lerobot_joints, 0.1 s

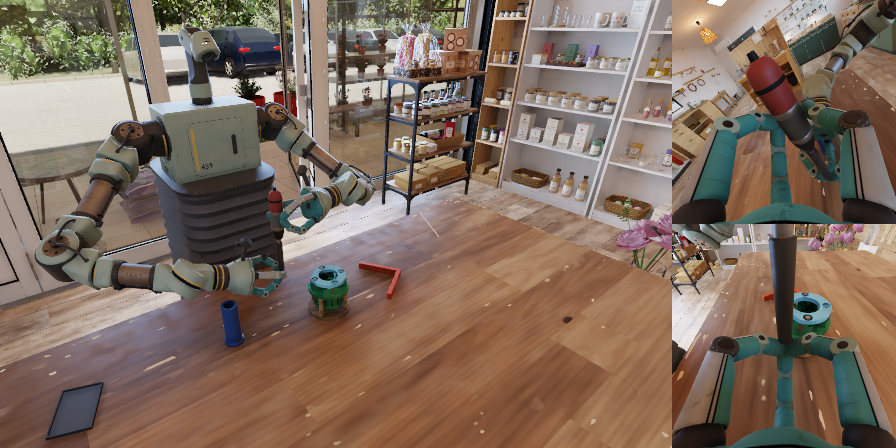R joints 54 43 -73 98 -60 39 -144, 489 -16 881, 8 95 -30, 85 -22 -47, 0, tips 0 -8 133, 7 6 133, -5 4 132. L joints 43 35 -42 110 -83 44 -145, 496 -13 1042, 18 -98 -2, -98 -18 1, 20, tips 0 29 147, 6 -11 139, -4 -11 139. Torso joints 333. Base. Camera 1256 -400 1460, -72 52 -46, 59 81 -1
{"right_j1.pos": 53.6, "right_j2.pos": 42.7, "right_j3.pos": -73.2, "right_j4.pos": 97.9, "right_j5.pos": -60.4, "right_j6.pos": 39.4, "right_j7.pos": -143.9, "right_grip.pos": 0, "right_thumb_x.pos": 0.0, "right_thumb_y.pos": -7.5, "right_thumb_z.pos": 132.8, "right_index_x.pos": 7.2, "right_index_y.pos": 5.7, "right_index_z.pos": 133.0, "right_middle_x.pos": -5.3, "right_middle_y.pos": 4.3, "right_middle_z.pos": 131.8, "left_j1.pos": 43.3, "left_j2.pos": 34.6, "left_j3.pos": -42.1, "left_j4.pos": 110.1, "left_j5.pos": -83.3, "left_j6.pos": 43.6, "left_j7.pos": -144.9, "left_grip.pos": 14, "left_thumb_x.pos": 0.0, "left_thumb_y.pos": 29.4, "left_thumb_z.pos": 147.1, "left_index_x.pos": 6.5, "left_index_y.pos": -11.1, "left_index_z.pos": 139.0, "left_middle_x.pos": -4.4, "left_middle_y.pos": -11.4, "left_middle_z.pos": 138.5, "t1.pos": 333.0, "forward.pos": 0.0, "left.pos": 0.0, "turn_left.pos": 0.0}

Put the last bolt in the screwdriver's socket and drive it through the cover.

{"right_j1.pos": 53.9, "right_j2.pos": 42.8, "right_j3.pos": -73.2, "right_j4.pos": 98.1, "right_j5.pos": -60.4, "right_j6.pos": 39.4, "right_j7.pos": -143.6, "right_grip.pos": 0, "right_thumb_x.pos": 1.0, "right_thumb_y.pos": -1.1, "right_thumb_z.pos": 128.5, "right_index_x.pos": -7.4, "right_index_y.pos": -3.1, "right_index_z.pos": 118.8, "right_middle_x.pos": 6.7, "right_middle_y.pos": -0.7, "right_middle_z.pos": 122.4, "left_j1.pos": 43.8, "left_j2.pos": 34.7, "left_j3.pos": -42.4, "left_j4.pos": 110.2, "left_j5.pos": -83.6, "left_j6.pos": 43.7, "left_j7.pos": -144.2, "left_grip.pos": 4, "left_thumb_x.pos": 0.0, "left_thumb_y.pos": 1.9, "left_thumb_z.pos": 134.7, "left_index_x.pos": -5.8, "left_index_y.pos": 6.9, "left_index_z.pos": 126.9, "left_middle_x.pos": 4.6, "left_middle_y.pos": 3.0, "left_middle_z.pos": 129.8, "t1.pos": 333.0, "forward.pos": 0.0, "left.pos": 0.0, "turn_left.pos": 0.0}
